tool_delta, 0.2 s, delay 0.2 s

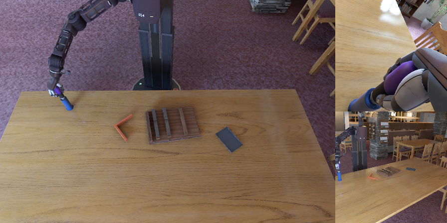R -631 1019 749, 9 99 -6, -59 0 -81, 22, tips 14 21 104, 19 55 105, 5 57 104, -9 36 47, -18 35 43. Base. Camera 1180, 1 85 52, 100 -2 0

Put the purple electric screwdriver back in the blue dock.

R499499509500500500485t500516496i500496499m500491496r500500500l501499500 B500500500
